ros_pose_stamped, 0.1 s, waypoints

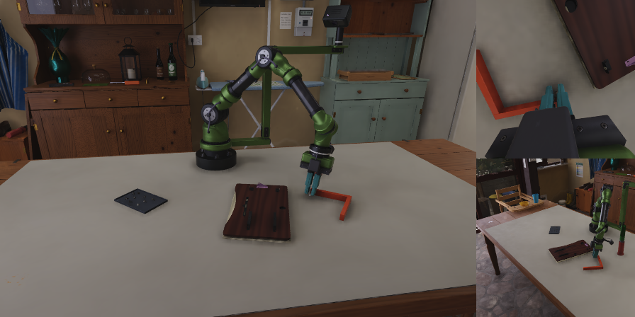R 353 283 26, 5 -16 -98, -58 -81 10, 10. Camera 1257 -93 507, -92 14 -36, 15 99 0
pose: {position: {x: 0.3527, y: 0.2827, z: 0.0256}, orientation: {x: 0.950, y: -0.300, z: 0.050, w: 0.071}}
gripper: {position: 0.0104}

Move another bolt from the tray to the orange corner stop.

pose: {position: {x: 0.3570, y: 0.2761, z: 0.0377}, orientation: {x: 0.949, y: -0.304, z: 0.050, w: 0.071}}
